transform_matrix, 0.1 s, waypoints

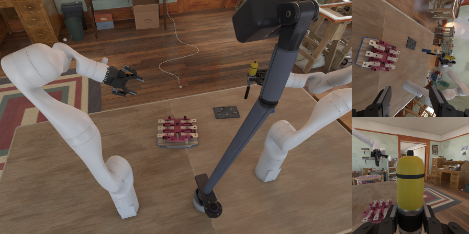R 436 -389 297, 43 90 0, 90 -43 0, 35. L 419 199 371, 0 -81 -58, 15 -57 80, 62. Camera -408 223 989, 68 -17 -71, -25 -97 -1
right matrix: 0.001 0.904 0.427 0.436 -0.003 -0.427 0.904 -0.389 1.000 -0.002 0.002 0.297; gripper: 0.035
left matrix: 0.988 0.154 0.003 0.419 0.092 -0.574 -0.814 0.199 -0.124 0.804 -0.581 0.371; gripper: 0.062

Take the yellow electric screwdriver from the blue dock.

right matrix: 0.001 0.956 0.292 0.434 -0.003 -0.292 0.956 -0.312 1.000 -0.002 0.003 0.296; gripper: 0.000
left matrix: 0.945 0.326 0.006 0.419 0.224 -0.635 -0.739 0.173 -0.237 0.700 -0.673 0.378
